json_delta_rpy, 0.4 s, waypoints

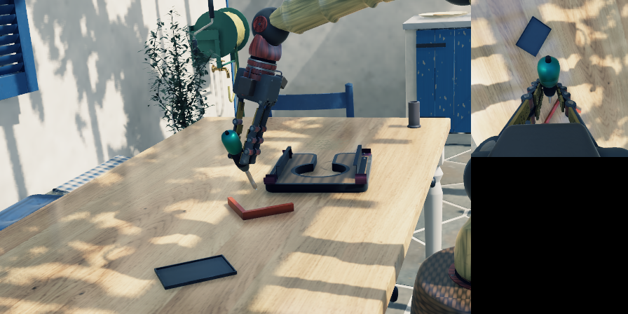R 564 -53 199, 25 18 -95, 93 -31 19, 30. Base. Camera 21 1320 591, 36 -89 -26, -93 -36 -8

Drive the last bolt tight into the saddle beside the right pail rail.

{"arm": {"position": {"x": -29.3, "y": -162.4, "z": 23.9}, "rotation": {"roll": 7.9, "pitch": -2.6, "yaw": -21.0}, "grip": 0.00}, "base": {"forward": 0.0, "left": 0.1, "turn_left": 0.0}}
